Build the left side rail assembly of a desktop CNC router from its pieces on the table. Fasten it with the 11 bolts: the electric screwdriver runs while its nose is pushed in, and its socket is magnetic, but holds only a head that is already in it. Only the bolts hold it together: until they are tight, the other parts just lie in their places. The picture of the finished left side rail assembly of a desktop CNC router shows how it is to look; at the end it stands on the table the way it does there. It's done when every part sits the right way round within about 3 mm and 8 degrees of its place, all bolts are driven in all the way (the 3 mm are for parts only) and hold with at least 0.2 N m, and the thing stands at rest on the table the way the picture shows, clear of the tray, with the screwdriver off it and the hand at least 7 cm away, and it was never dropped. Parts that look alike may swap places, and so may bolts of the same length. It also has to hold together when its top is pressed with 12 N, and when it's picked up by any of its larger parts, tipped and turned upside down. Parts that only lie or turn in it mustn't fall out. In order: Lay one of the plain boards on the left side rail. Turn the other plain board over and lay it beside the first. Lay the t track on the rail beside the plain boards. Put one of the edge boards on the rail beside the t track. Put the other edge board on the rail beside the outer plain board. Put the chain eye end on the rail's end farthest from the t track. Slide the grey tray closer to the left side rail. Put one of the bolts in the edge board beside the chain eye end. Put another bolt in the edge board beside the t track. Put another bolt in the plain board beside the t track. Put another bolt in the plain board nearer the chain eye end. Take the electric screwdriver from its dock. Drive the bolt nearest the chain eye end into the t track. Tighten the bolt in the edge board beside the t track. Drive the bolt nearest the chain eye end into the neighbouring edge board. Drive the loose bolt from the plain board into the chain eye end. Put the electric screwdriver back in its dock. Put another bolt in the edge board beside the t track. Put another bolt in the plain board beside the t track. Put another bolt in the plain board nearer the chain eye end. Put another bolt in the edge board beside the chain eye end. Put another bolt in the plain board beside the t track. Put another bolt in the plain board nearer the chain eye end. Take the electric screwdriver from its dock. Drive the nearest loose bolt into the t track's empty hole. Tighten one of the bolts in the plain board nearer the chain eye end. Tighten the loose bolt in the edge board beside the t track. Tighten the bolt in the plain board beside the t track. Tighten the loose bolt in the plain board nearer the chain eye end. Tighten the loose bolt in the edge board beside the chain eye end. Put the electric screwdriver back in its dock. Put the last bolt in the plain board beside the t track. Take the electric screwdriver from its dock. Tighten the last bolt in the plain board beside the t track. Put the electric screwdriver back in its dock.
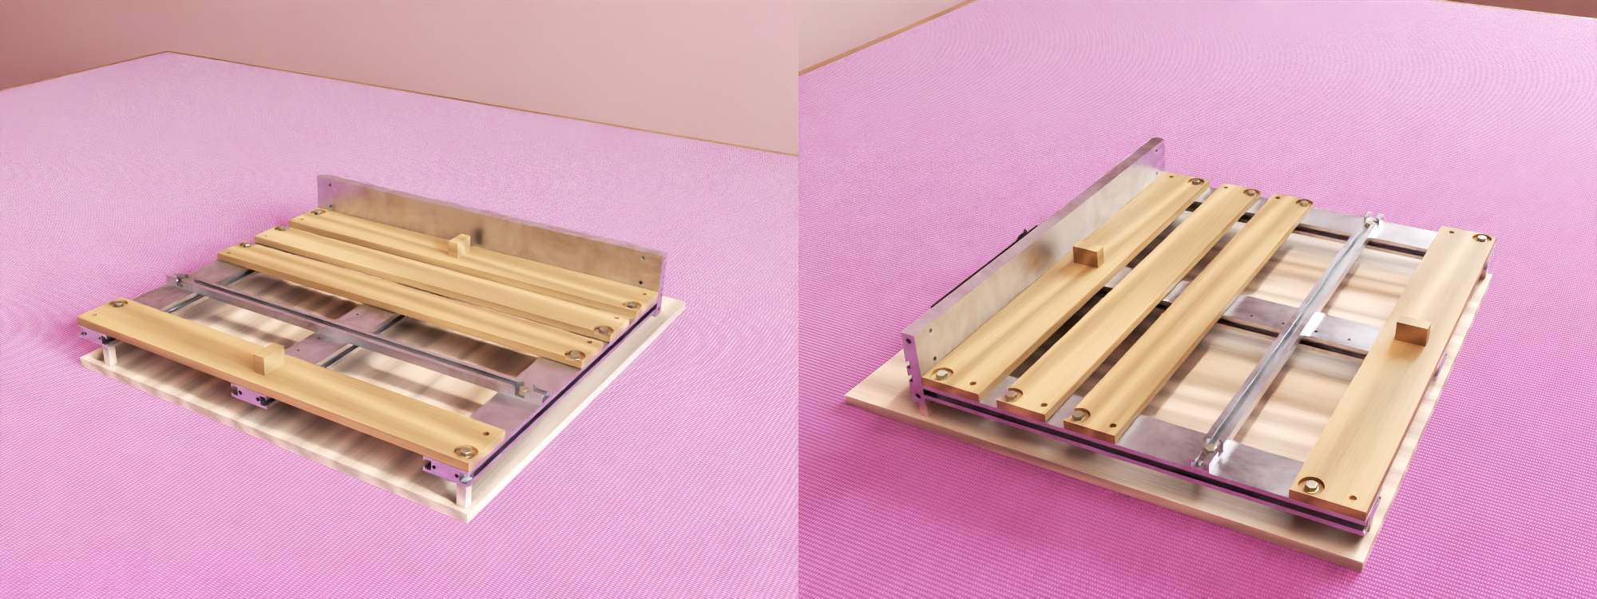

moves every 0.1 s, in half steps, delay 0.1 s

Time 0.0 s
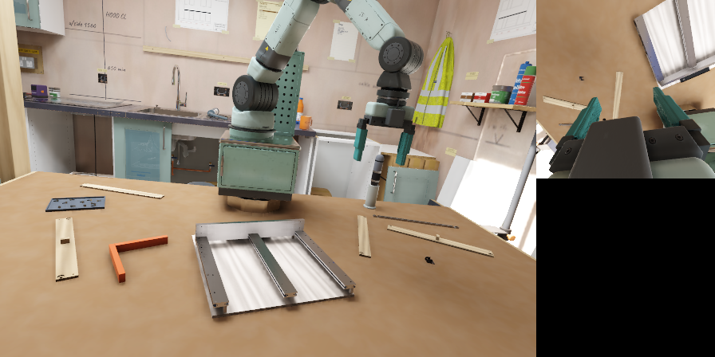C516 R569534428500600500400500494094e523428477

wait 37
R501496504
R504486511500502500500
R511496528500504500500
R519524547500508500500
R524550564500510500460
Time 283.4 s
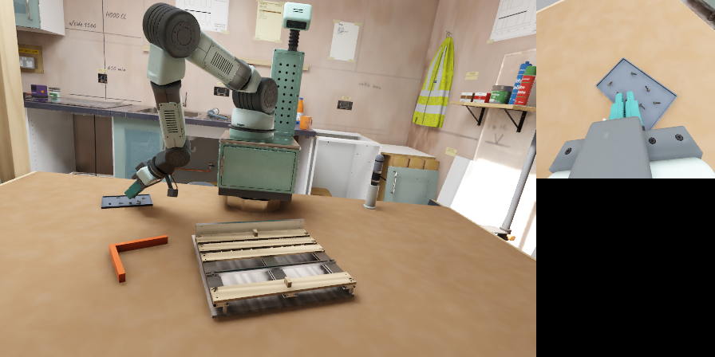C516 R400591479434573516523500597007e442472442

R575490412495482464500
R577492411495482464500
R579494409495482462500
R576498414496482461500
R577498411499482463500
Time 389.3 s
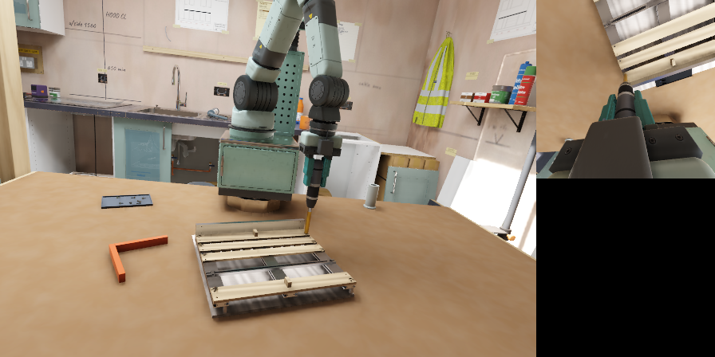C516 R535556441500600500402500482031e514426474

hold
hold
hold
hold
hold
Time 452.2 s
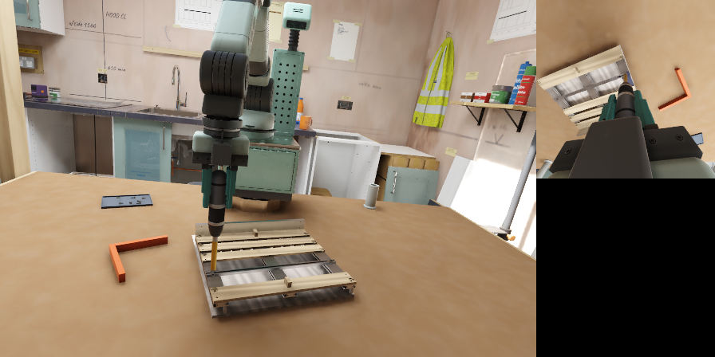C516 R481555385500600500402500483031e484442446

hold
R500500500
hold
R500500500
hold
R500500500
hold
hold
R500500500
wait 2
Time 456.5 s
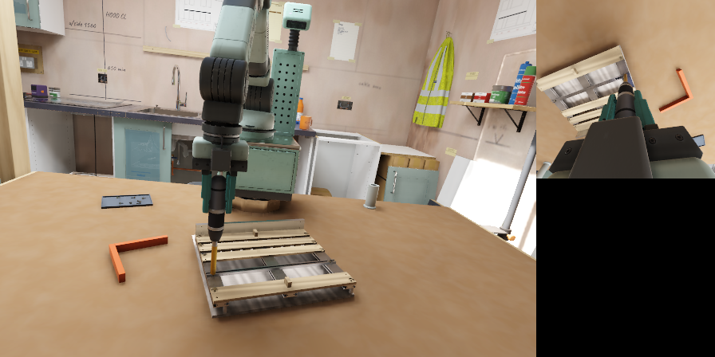C516 R481557385500600500402500483031e484444445

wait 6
R500496500
R500494500
R500492500
R500492500
R500492500
R500494500
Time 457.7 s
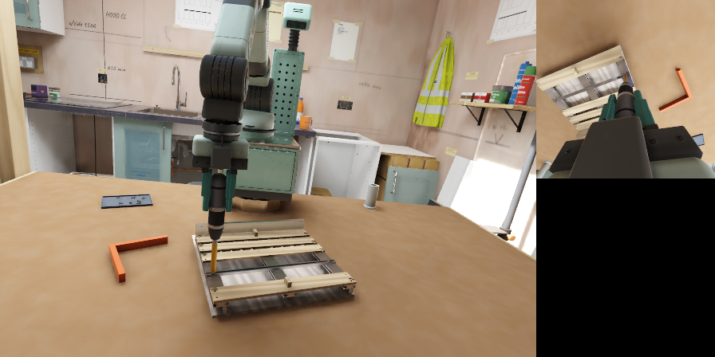C516 R481556385500600500402500483031e484443446

R500494500
R500494500
R500494500
R500494500
hold
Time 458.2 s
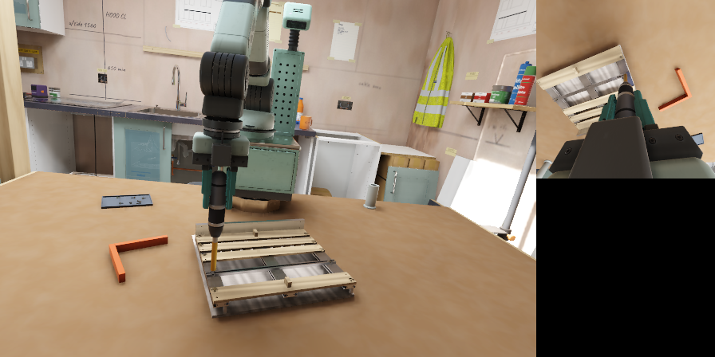C516 R481555385500600500402500483031e484443446

hold
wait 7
R499496498500504500500
R501492496500512500500
R500488494500522500500
R502490493500534500500
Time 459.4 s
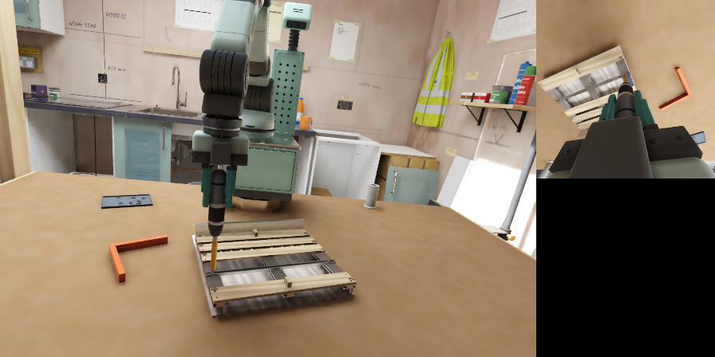C516 R481554385500600500401500487031e484442447

R503492491500544500500
R503494489501552502500
R504494486500554500500
R504496486500554500500
R502496487500554500500
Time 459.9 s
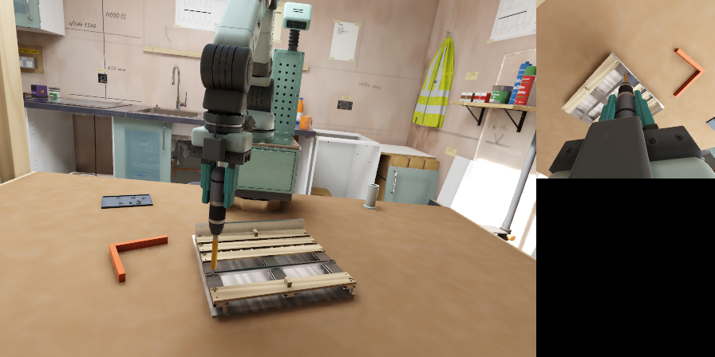C516 R482552382500600500404500528031e489443446

R503498489500554500500
R503498489500554500500
R504498486500556500500
R502496487500556500500
R502498487501554502500
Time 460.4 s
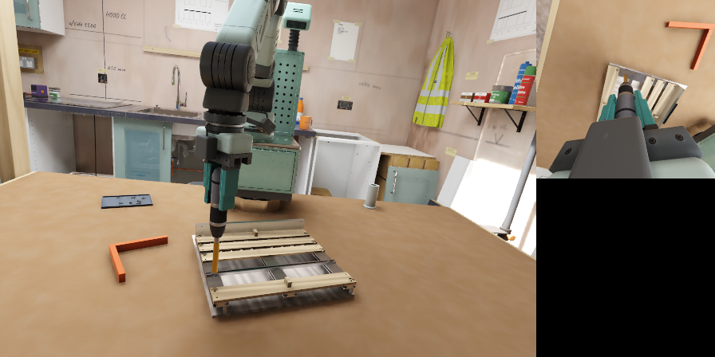C516 R483552378500600500430500572031e494446444

R503498489501554502500
R503498489498554501500
R503496489498556501500
R503498489500556500500
R503498489500554500500
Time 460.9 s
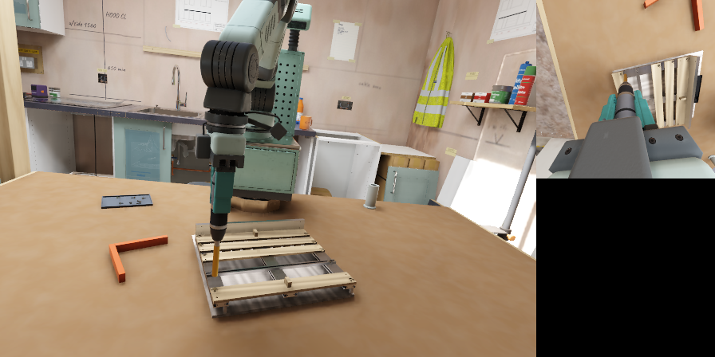C516 R484552375499600500475500597031e499448442

R503498489500550500500
R503498491500544500500
R501498491500536500500
R502502493500528500500
R501506496500520500500
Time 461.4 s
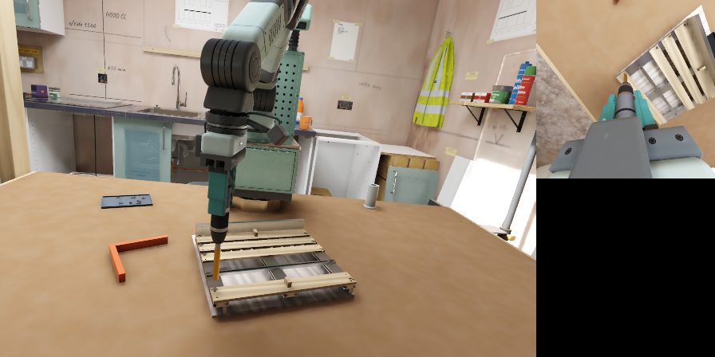C516 R485552372499600501518500598031e503452440

R499506496500512500500
R499502498
hold
hold
hold
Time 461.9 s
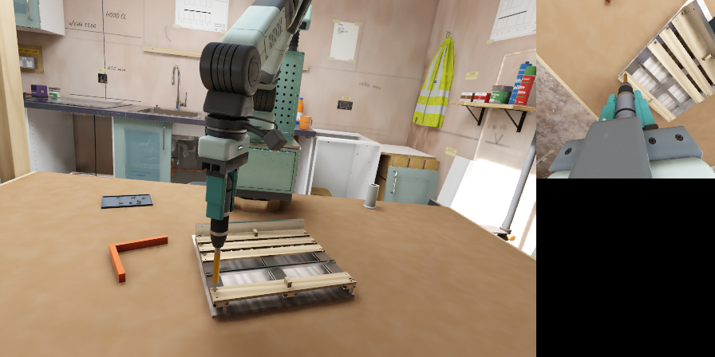C516 R485553372499600501528500596031e504453439

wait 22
R500506500
R499512498
R499512498
R500506500
R500502500
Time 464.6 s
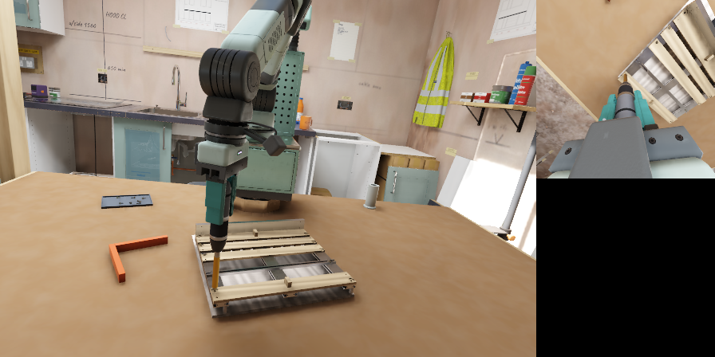C516 R485555371499600501528500596031e504454438

R500502500
R500502500
R500502500
R500502500
R500502500
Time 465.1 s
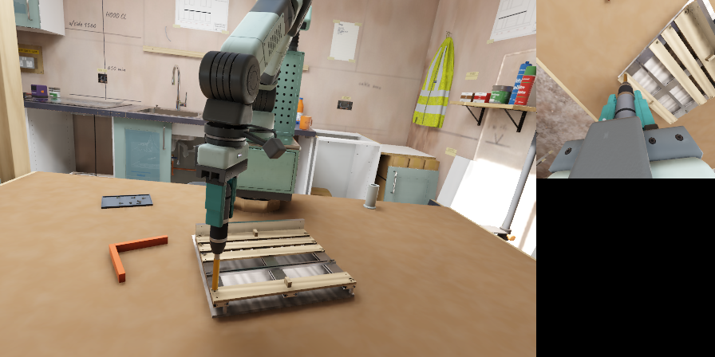C516 R485556372499600501528499596031e504455438

R500502500
hold
hold
hold
hold
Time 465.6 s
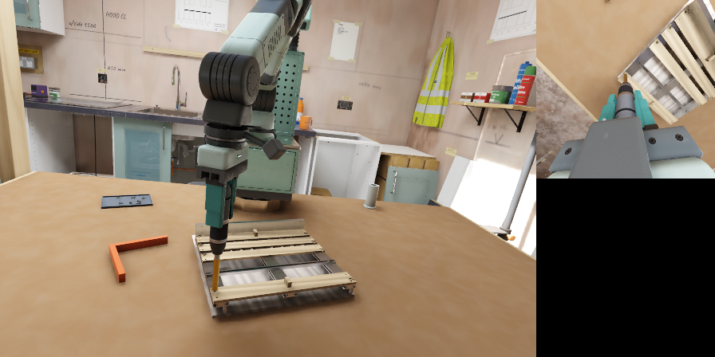C516 R485556372499600501528499596031e504455438

hold
hold
hold
hold
R502500499
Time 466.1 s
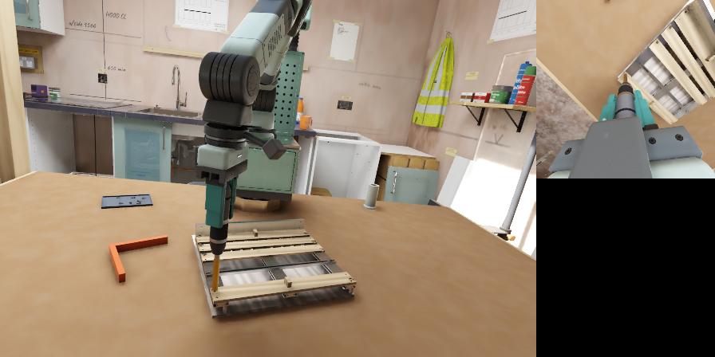C516 R485556372499600501528499596031e504455438

hold
hold
R500498500
hold
hold
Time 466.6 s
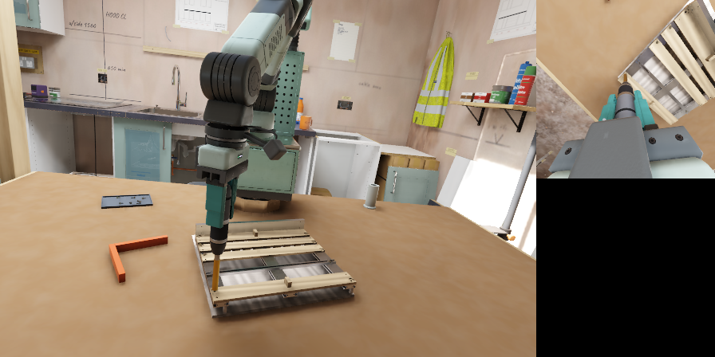C516 R485556372499600501528500596031e504455438

hold
hold
hold
hold
hold
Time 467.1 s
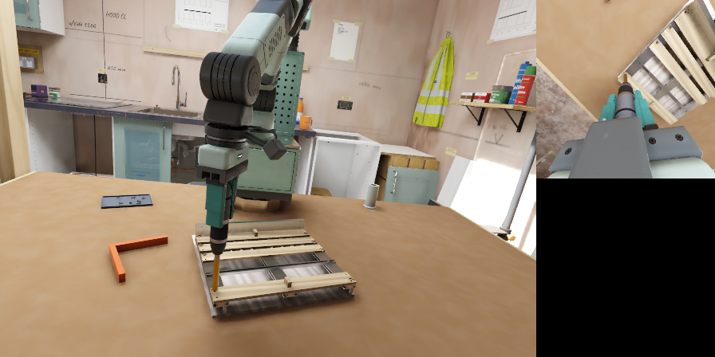C516 R485556372499600501528500596031e504455438

hold
hold
hold
R500496500
hold
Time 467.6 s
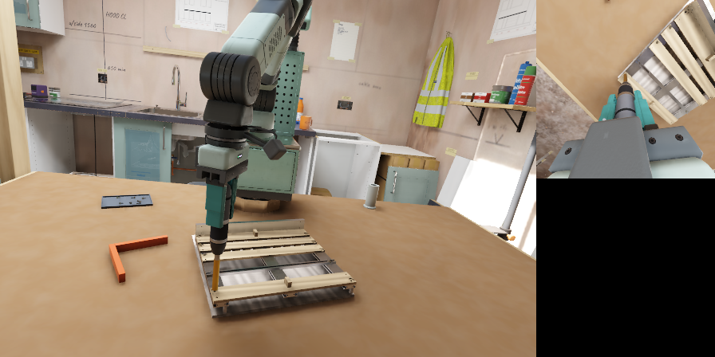C516 R485556372499600501528500596031e504455438

hold
hold
hold
R500498500
hold
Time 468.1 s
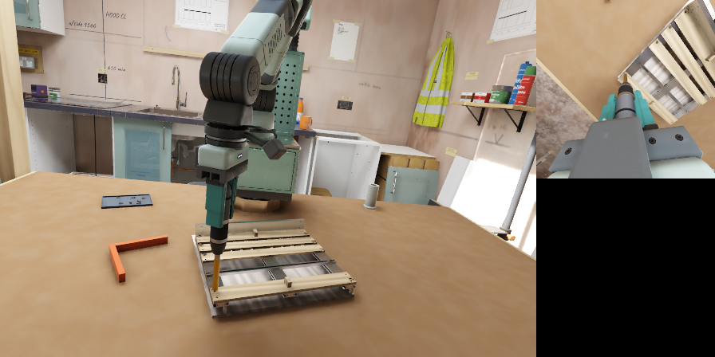C516 R485556372499600501528500596031e504455438

hold
hold
hold
hold
hold
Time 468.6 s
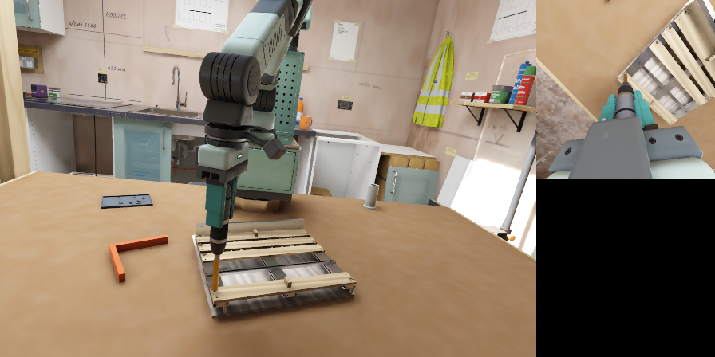C516 R485556372499600501528500596031e504455438

hold
Re490496501
hold
R500498500500490500500
R500498500500476500500
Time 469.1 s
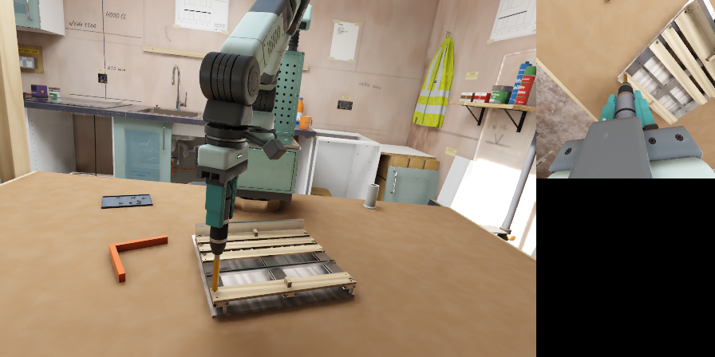C516 R485556372499600501528500596031e503455438

R500498500500466500500
R500498500499462498500
R500496500499462498500
R500498500500464500500
R502498499500464500500
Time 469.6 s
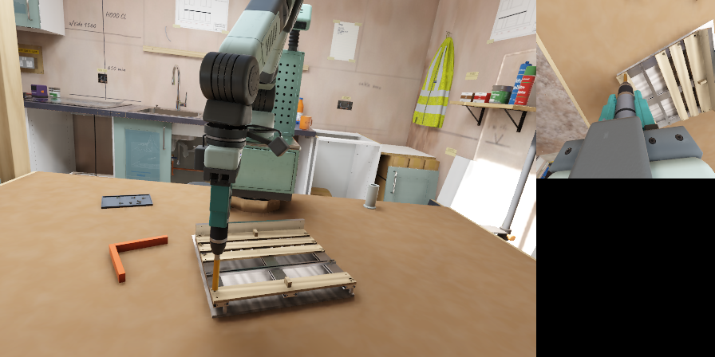C516 R485556372499600500496500600031e500454438

R500496500500462500500
R500496500500464500500
R500496500502464499500
R500496500502462499500
R500498500500464500500
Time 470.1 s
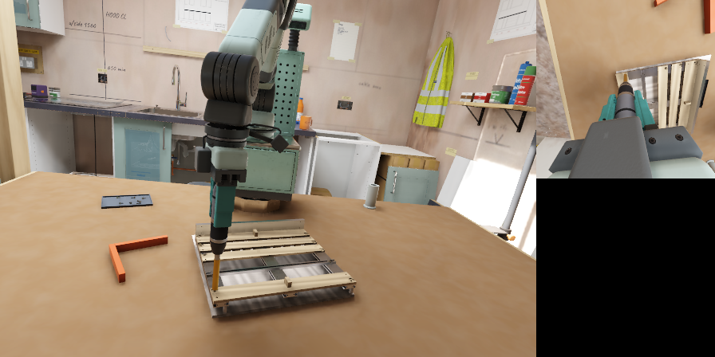C516 R485556372499600501462499592031e497453438

R500498500500464500500
R500498500500464500500
R500498500500462500500
R500498500500462500500
R500498500500464500500
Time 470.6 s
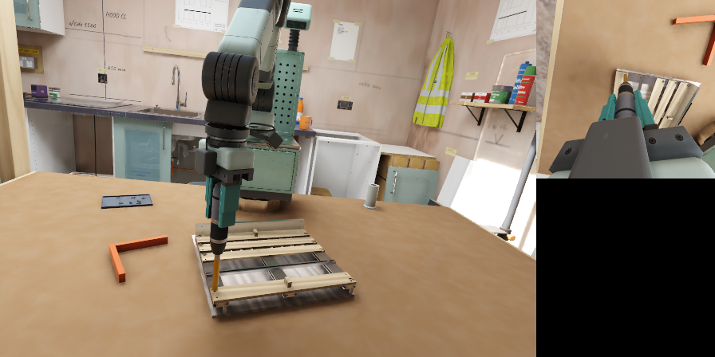C516 R485556372499600500432499574031e494452439

R500496500500464500500
R500496500500462500500
R500496500500462500500
R500496500500464500500
R500496500500464500500
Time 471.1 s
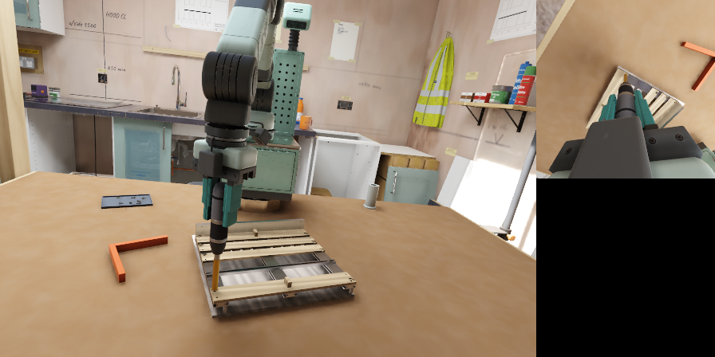C516 R485556372499600500411499546031e491452439

R500496500500464500500
R500496500500462500500
R500498500500462500500
R500496500500464500500
R500496500500474500500
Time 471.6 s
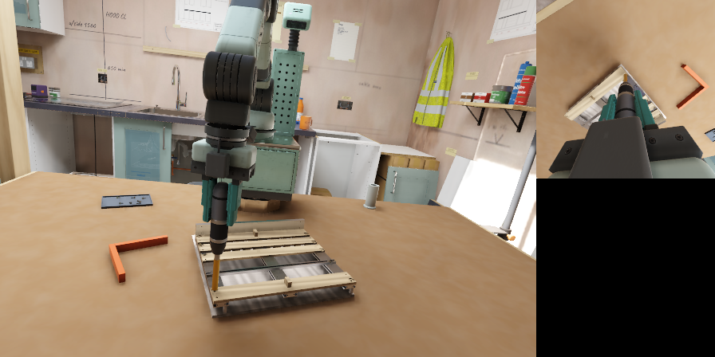C516 R485556372500600500401500513031e488451439

R500498500500488500500
hold
hold
hold
hold
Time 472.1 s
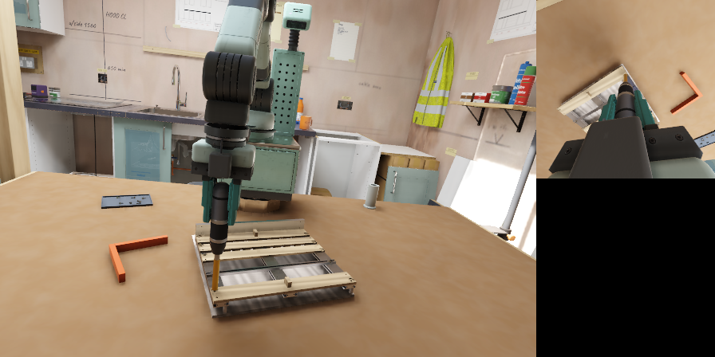C516 R485556372500600500400500504031e487451439

R500496500500492500500
R500496500500478500500
R500496500500468500500
R500496500500462500500
R500496500500462500500
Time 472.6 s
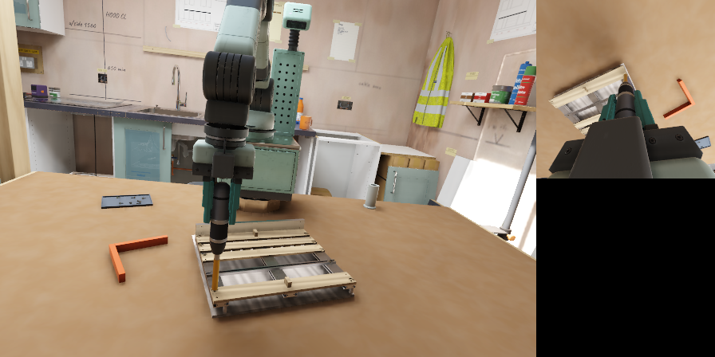C516 R485556372500600500401500487031e485451439

R500496500500462500500
R500496500500462500500
R500498500500464500500
R499496498500464500500
R500496500500464500500
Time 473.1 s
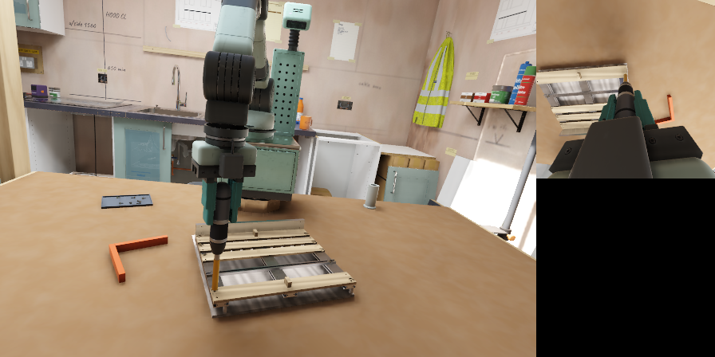C516 R485556372500600500412500453031e482452439

R500496500500462500500
R500496500500462500500
R500496500501464502500
R500498500500464500500
R498498501500464500500
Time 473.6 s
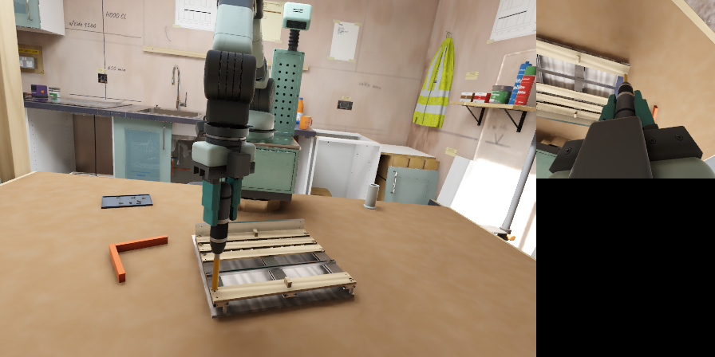C516 R485556371500600500433500426031e479452439

R498498501500464500500
R500498500500464500500
R500496500500464500500
R500494500501462502500
R500494500500462500500
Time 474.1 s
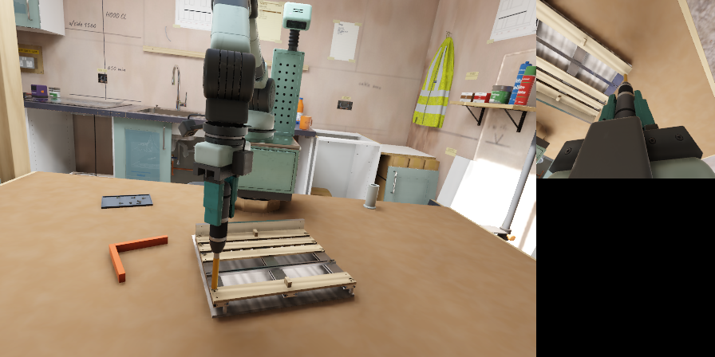C516 R485555372500600500462500407031e476453439

R500496500500464500500
R502496499500464500500
R500494500500464500500
R500494500499462498500
R500496500500464500500
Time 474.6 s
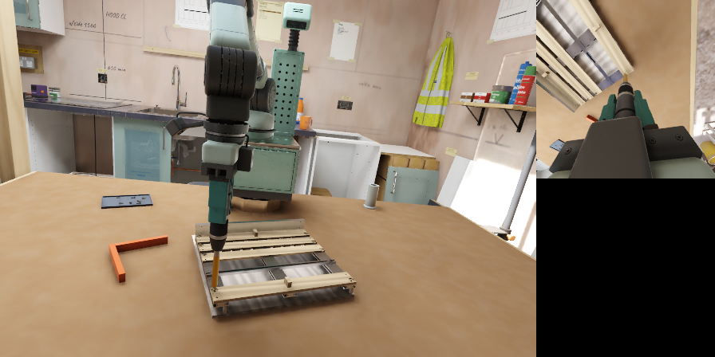C516 R485554371500600500496500400031e473453440

R501496502500462500500
R500494500500472500500
R500496500500488500500
hold
hold
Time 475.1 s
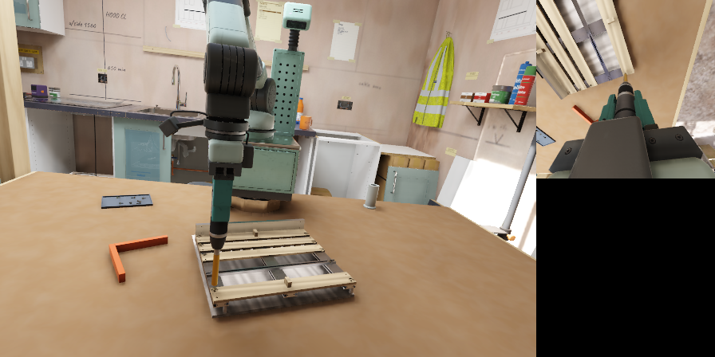C516 R485554372500600501520501402031e470453440

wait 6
R499494504
R495488512
R493484525
R493484540
R493488546
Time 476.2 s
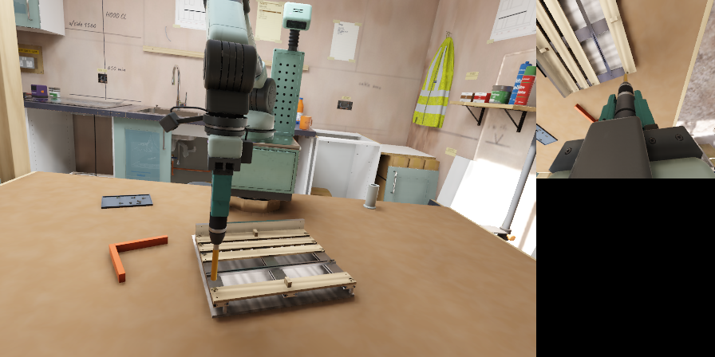C516 R484552374500600500520500402031e470450442

R490494543499500498500
R490498535
R493504525500500500500
R498508513
R497504505
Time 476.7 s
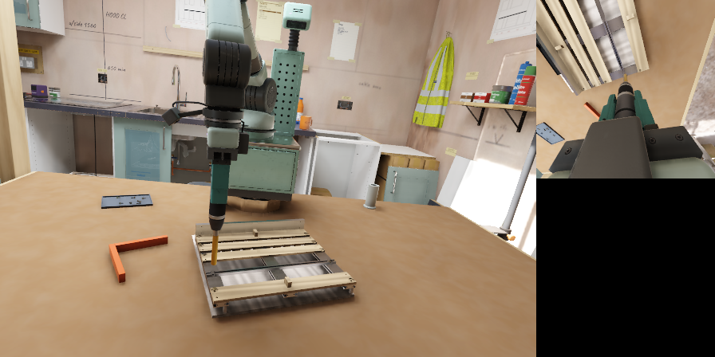C516 R482551384501600500520500402031e468444449

hold
hold
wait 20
R501506502
R502516501
R502514501
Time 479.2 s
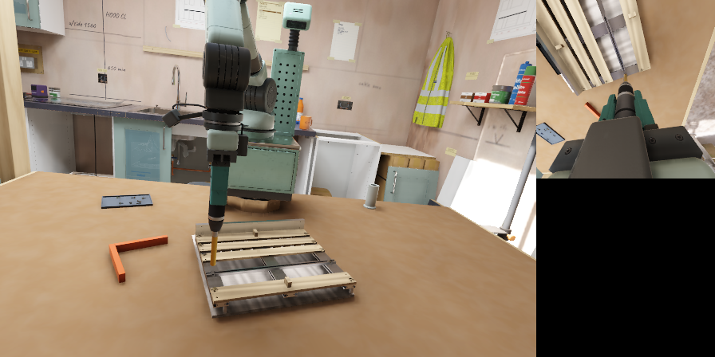C516 R481553385500600500520500402031e468444448

hold
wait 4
R500500500
hold
hold
R500500500
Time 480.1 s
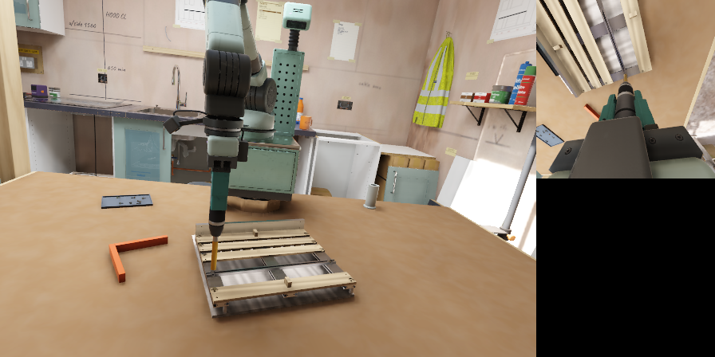C516 R482555385500600500520500402031e468445447

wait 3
R500500500
hold
R500500500
hold
R500500500
hold
R500500500
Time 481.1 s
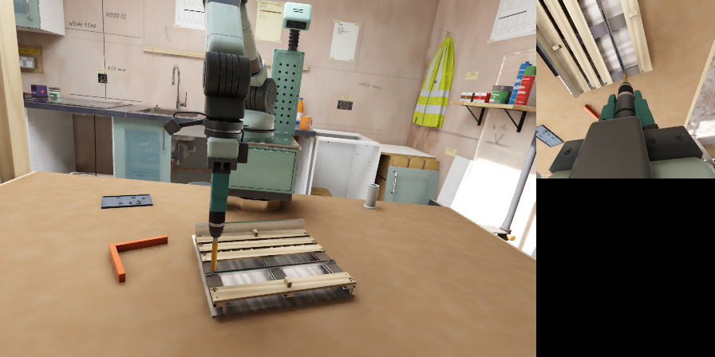C516 R482555385500600500520500402031e468445447

hold
R500500500
hold
R500500500
hold
R500500500
hold
R500500500
hold
R500500500
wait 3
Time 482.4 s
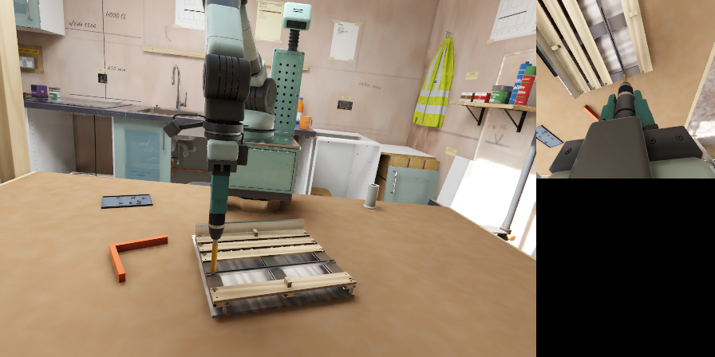C516 R482556385500600500520500402031e468446447

hold
hold
hold
hold
R500500500
hold
hold
hold
R500500500
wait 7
R500500500
hold
hold
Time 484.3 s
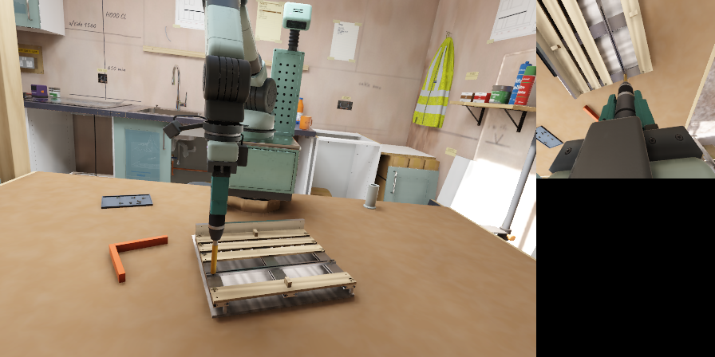C516 R482557385500600500520500402031e468446447

R500500500
hold
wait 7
R500496500
R500494500
R500492500
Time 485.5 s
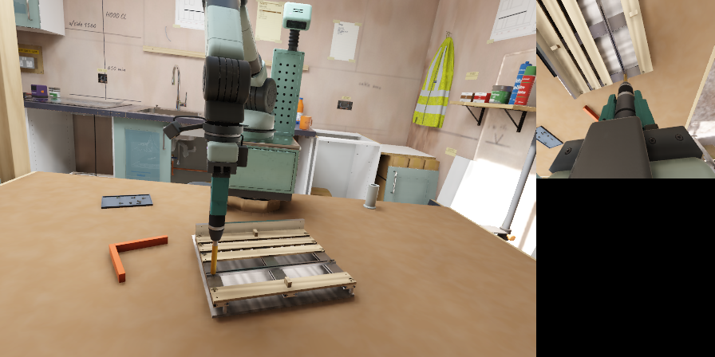C516 R482557385500600500520500402031e468446446

R500492500
R500492500
R500494500
R500494500
R500494500
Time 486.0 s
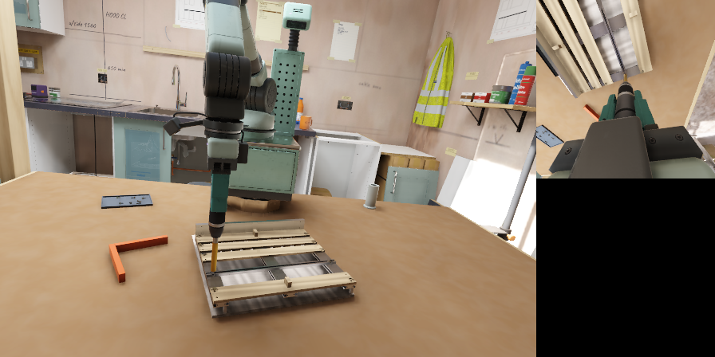C516 R482555385500600500520500402031e468445447

R500492500
hold
R500496500
hold
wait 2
Re508498500
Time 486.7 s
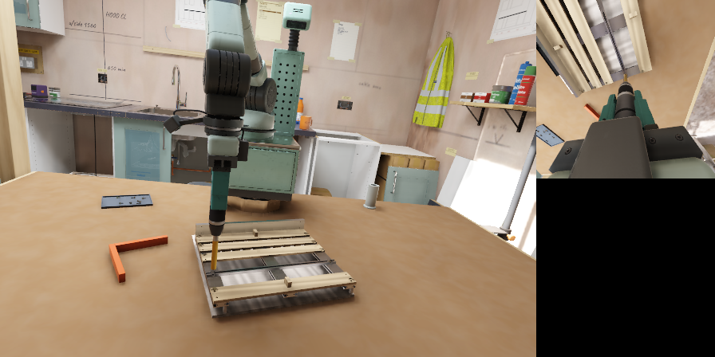C516 R482554385500600500520500402031e468445448

hold
hold
hold
R499498498
R500492494
R504484484
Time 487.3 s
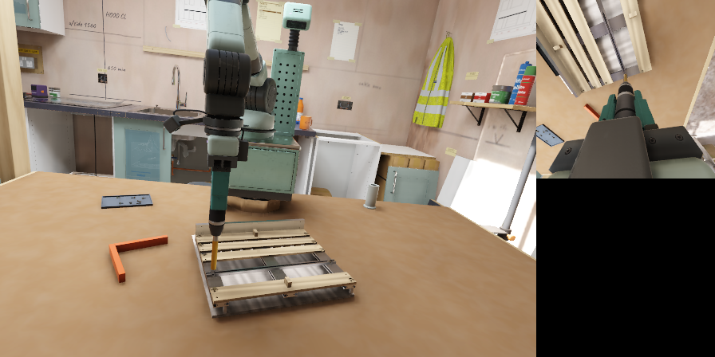C516 R482554385500600500520500402031e469444448

R507484469
R509490455
R511496453
R510500457
R505504469
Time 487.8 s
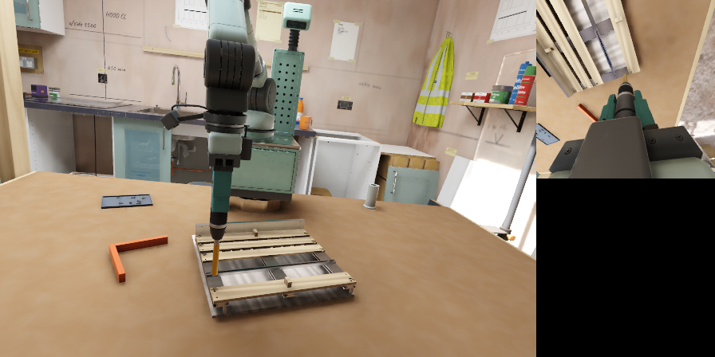C516 R484552376500600500520500402031e470449444

R502508479
R501506489
hold
hold
R500498500
hold
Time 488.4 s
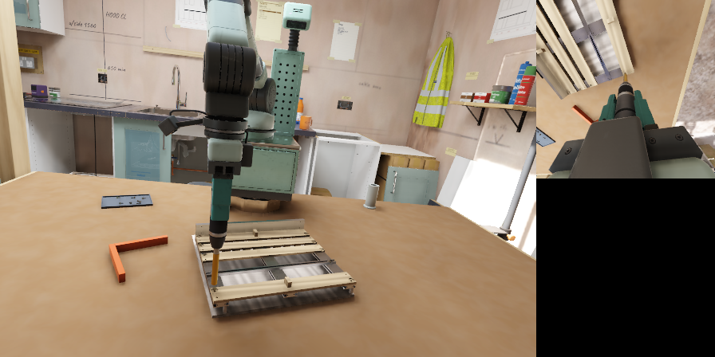C516 R484553372500600500520500402031e471453440

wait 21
R502500499
R502504499
R504506499
hold
hold
hold
